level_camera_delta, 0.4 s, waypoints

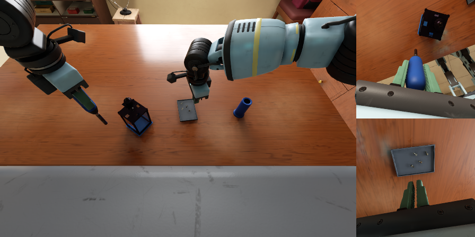R 71 455 353, 7 99 8, -25 -6 97, 7. L -252 306 231, 0 100 0, 79 0 -61, 31. Base. Head 0 60. Camera 1299, 0 87 50, 100 0 0

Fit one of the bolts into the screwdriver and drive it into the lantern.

R489541501509446477502 L500499500500500500469 B500500500 E499499
